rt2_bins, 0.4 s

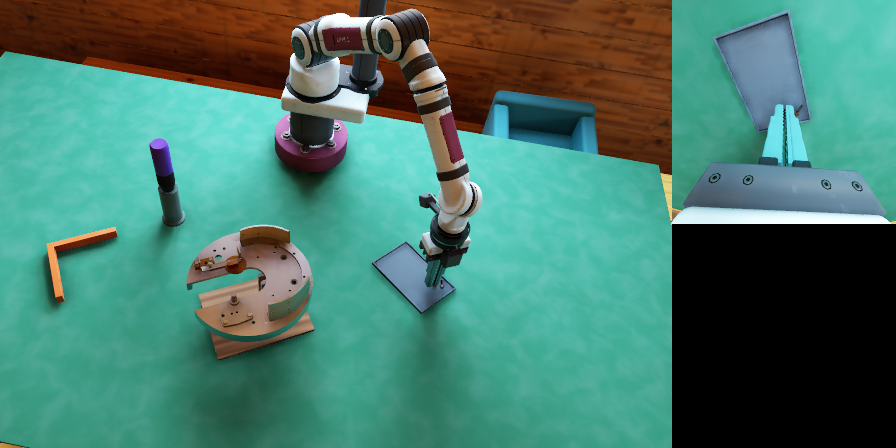R 336 313 28, 0 0 -100, -47 88 0, 3. Camera 1067 175 1042, -63 -6 -77, -18 98 7

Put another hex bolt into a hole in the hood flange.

0 128 128 135 128 128 128 255
